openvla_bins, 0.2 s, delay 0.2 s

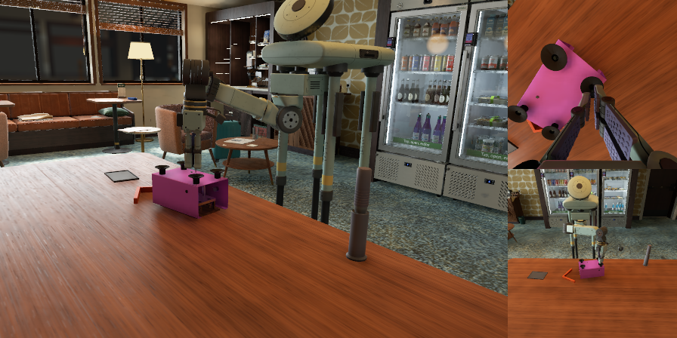R -170 -20 1125, -6 97 24, 0 24 -97, 5. Base. Camera 419, 2 -97 -24

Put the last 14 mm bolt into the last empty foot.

129 131 129 129 128 129 5 128 128 128
